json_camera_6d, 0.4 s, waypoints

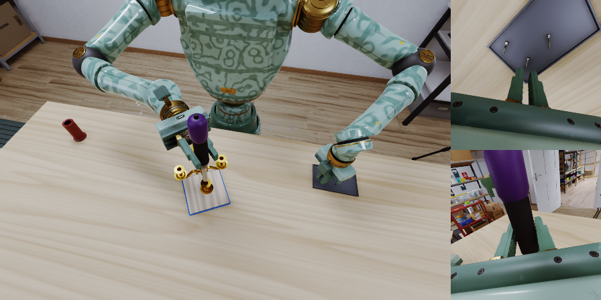R -41 16 445, 53 70 -48, -85 43 -31, 29. L 324 94 730, 0 57 82, 40 76 -52, 10. Base. Camera 690, 0 -57 -82
{"right": {"position": [-0.041, 0.016, 0.445], "rotation": [0.010, -0.571, -0.821, -0.847, 0.431, -0.311], "gripper": 0.029}, "left": {"position": [0.324, 0.094, 0.730], "rotation": [0.917, -0.328, 0.226, 0.399, 0.757, -0.518], "gripper": 0.010}, "base": [0.000, 0.000, 0.000]}

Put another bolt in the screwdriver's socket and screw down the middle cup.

{"right": {"position": [-0.041, 0.016, 0.445], "rotation": [0.010, -0.572, -0.820, -0.847, 0.431, -0.311], "gripper": 0.001}, "left": {"position": [0.330, 0.102, 0.749], "rotation": [0.910, -0.337, 0.242, 0.415, 0.747, -0.519], "gripper": 0.010}, "base": [0.000, 0.000, 0.000]}
